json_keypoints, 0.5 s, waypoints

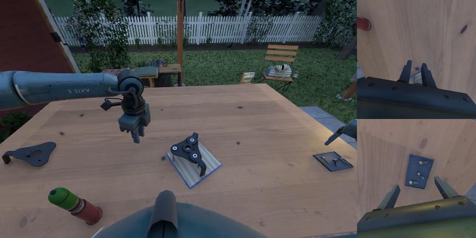R 354 -694 76, 0 0 -100, -86 -51 0, 90. L 436 114 144, -2 9 -100, 94 -33 -5, 25. Base. Head -5 41. Camera 113 -7 503, 75 -6 -66, -8 -100 0
{"right": {"points": [353.8, -694.1, 196.4, 401.3, -665.8, 76.5, 306.1, -721.6, 76.4]}, "left": {"points": [438.2, 103.4, 263.2, 457.3, 106.3, 142.6, 414.7, 121.3, 144.7]}, "base": [0.0, 0.0, 0.000], "head": [-0.083, 0.717]}

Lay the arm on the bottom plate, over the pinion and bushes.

{"right": {"points": [353.7, -694.2, 196.7, 401.3, -666.1, 76.7, 306.1, -721.9, 76.7]}, "left": {"points": [459.9, 277.6, 271.3, 473.7, 291.7, 150.5, 432.8, 315.9, 158.2]}, "base": [-0.2, -0.1, 0.000]}
